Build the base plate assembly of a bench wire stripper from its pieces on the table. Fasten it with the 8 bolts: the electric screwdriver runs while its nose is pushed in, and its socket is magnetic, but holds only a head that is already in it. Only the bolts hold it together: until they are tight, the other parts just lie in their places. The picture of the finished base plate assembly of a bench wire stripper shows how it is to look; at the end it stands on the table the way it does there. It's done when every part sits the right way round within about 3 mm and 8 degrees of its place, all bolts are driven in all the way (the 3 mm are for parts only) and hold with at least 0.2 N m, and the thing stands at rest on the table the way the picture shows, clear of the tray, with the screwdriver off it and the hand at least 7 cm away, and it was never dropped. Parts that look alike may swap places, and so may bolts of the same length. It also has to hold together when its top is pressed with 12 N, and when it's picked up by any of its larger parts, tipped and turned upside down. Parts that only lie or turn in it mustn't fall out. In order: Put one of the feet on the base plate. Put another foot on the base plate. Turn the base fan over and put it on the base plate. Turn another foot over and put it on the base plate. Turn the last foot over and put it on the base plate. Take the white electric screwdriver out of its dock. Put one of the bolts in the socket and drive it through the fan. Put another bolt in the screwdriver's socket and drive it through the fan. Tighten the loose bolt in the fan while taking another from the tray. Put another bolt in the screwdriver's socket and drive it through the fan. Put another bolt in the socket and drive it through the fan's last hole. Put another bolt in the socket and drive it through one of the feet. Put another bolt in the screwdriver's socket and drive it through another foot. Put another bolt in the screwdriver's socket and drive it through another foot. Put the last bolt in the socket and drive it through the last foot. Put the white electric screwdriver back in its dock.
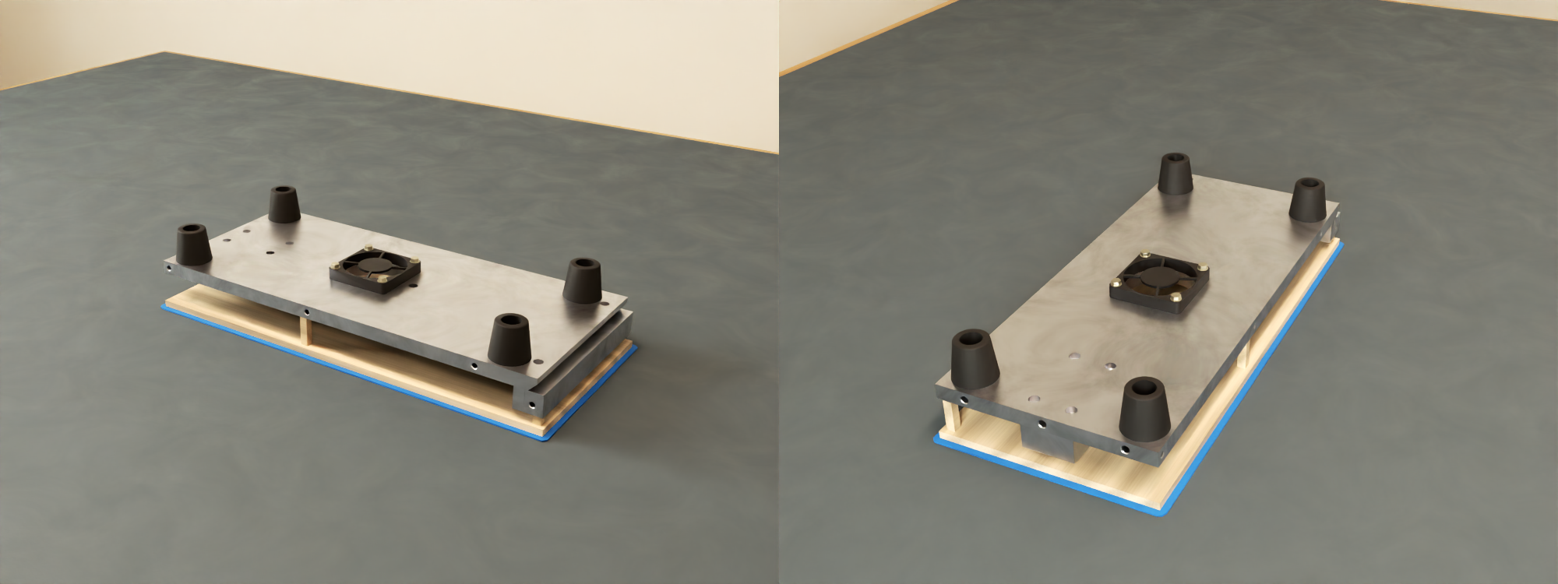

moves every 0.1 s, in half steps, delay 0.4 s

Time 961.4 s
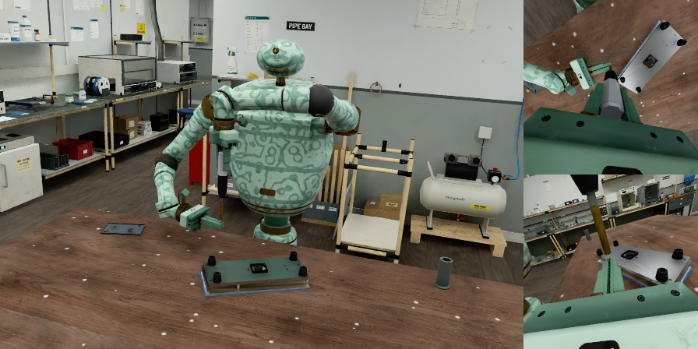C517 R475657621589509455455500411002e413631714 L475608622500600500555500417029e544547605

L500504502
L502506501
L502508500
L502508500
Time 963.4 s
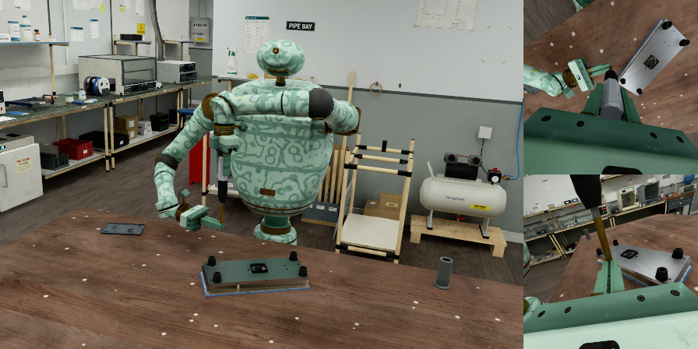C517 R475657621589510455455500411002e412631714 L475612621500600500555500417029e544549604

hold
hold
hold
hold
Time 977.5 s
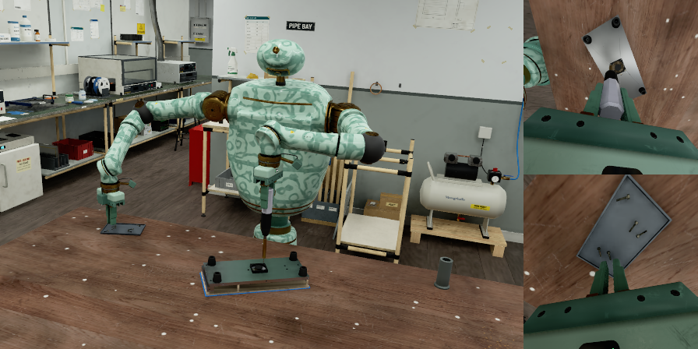C517 R369681671499600499577500436010e388584727 L511628596501600500456500410029e583577594

L500496502
L500498500
hold
hold
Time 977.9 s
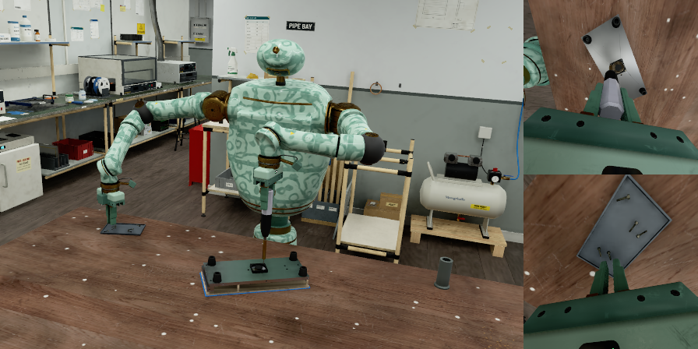C517 R369681671499600499577500436010e388584727 L511629596501600500456500410029e583578594

hold
hold
hold
L501498498
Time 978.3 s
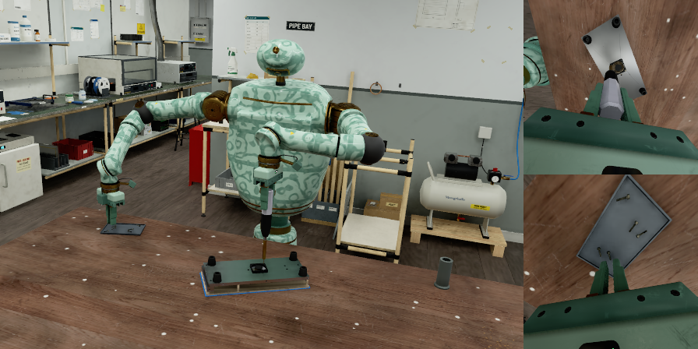C517 R369681671499600499577500436010e388584727 L511629596501600500456500410029e583578594

L501498496
L503500497
L504500501
L501498506
hold
L497498505
L497498503
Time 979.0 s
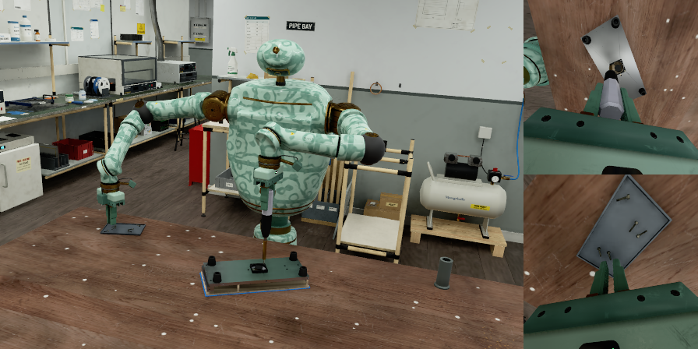C517 R369681671499600499577500436010e388584727 L511629595501600500456500410029e583578594

L496500499
L497498497
L501498496
L505498497
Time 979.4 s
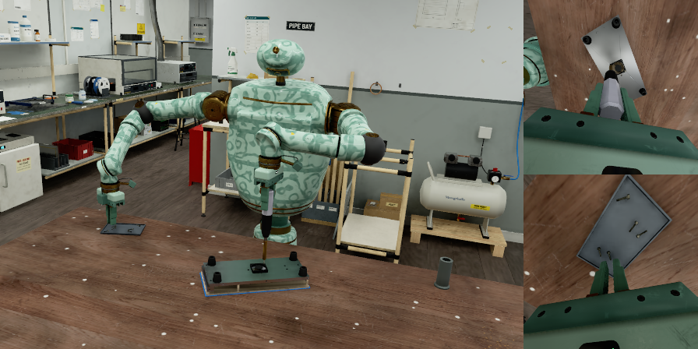C517 R369681671499600499577500436010e388584727 L511629596501600500456500410029e583578594

L506500499
L505500503
hold
L499500502
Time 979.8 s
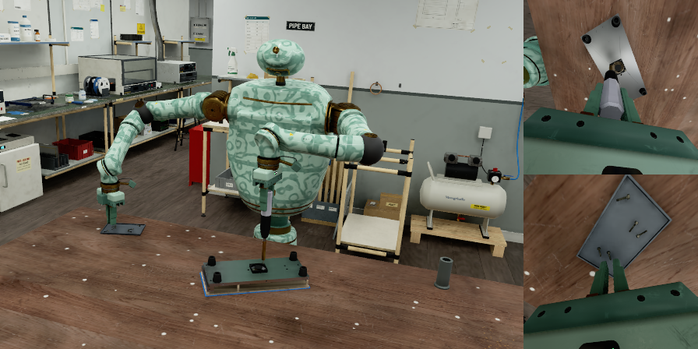C517 R369681671499600499577500436010e388584727 L510630595501600500456501410029e583578594

L497500503
hold
hold
hold
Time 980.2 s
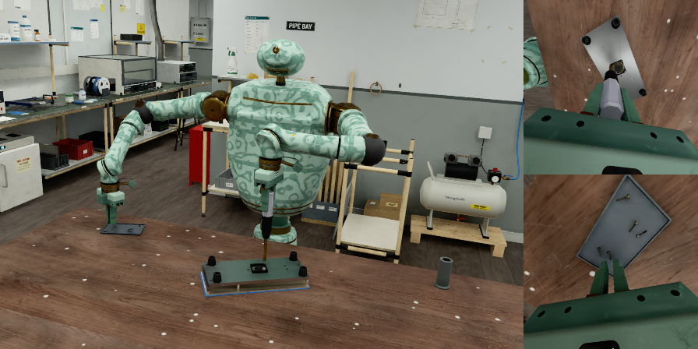C517 R369681671499600499577500436010e388584727 L511630595501600500456500410029e584579594

hold
hold
Le499442496
hold
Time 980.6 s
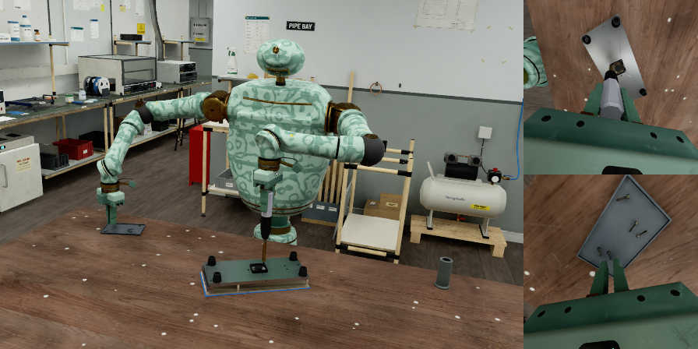C517 R369681671499600499577500436010e388584727 L511630596501600500456500410029e583579594

hold
hold
L498498500
L497502503
hold
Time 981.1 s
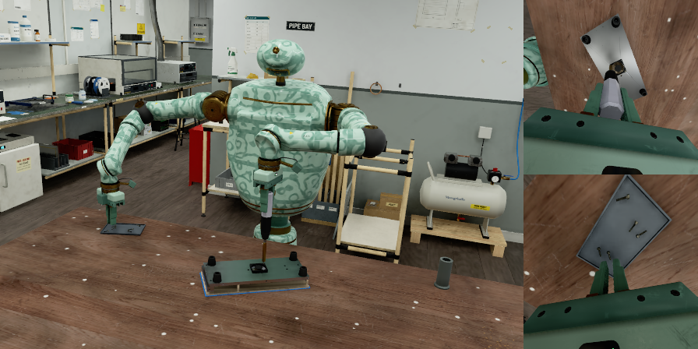C517 R369681671499600499577500436010e388584727 L511631596501600500456500410029e583572593

L500500500
L501500496
L503500497
L506500499
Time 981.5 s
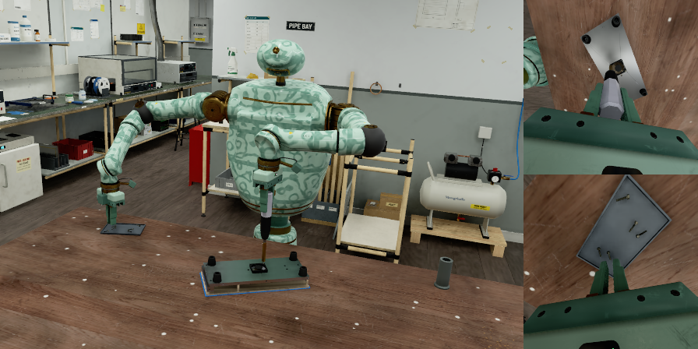C517 R369681671499600499577500436010e388584727 L510631596501600500456500410029e582572593

L504500501
L503500503
L501498506
L499498504
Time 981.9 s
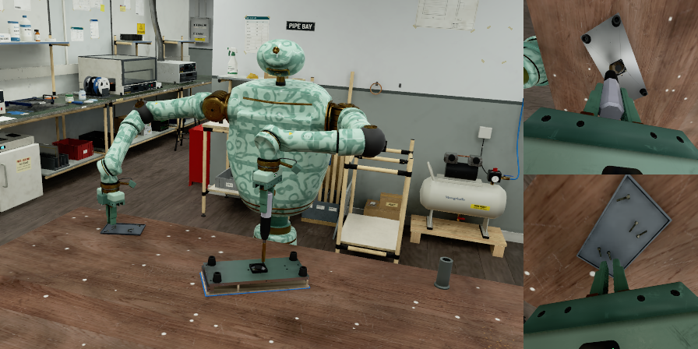C517 R369681671499600499577500436010e388584727 L510631595501600500456501410029e583572593

L496500501
L496498499
hold
L502498500
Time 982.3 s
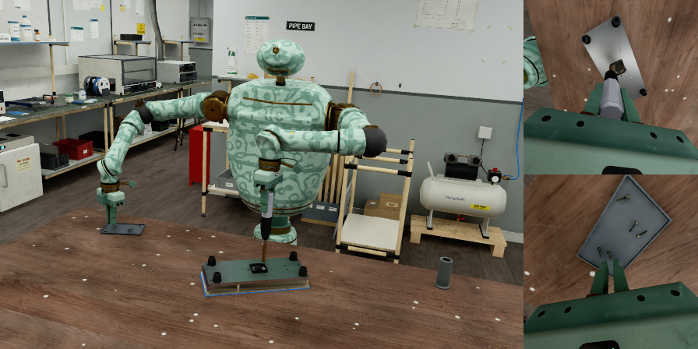C517 R369681671499600499577500436010e388584727 L511631596500600499456500410029e583572593

hold
hold
hold
hold
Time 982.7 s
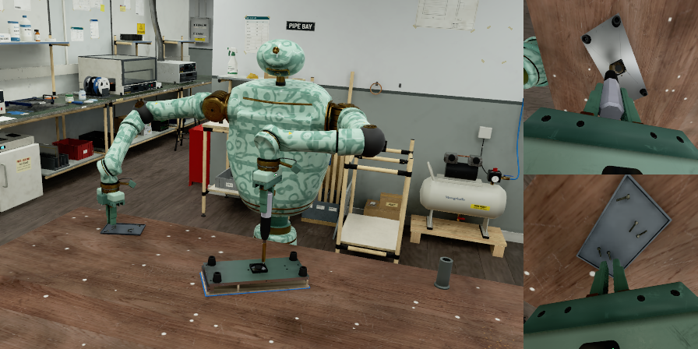C517 R369681671499600499577500436010e388584727 L510631596501600500456500410029e582572593

Le498470500
hold
hold
hold
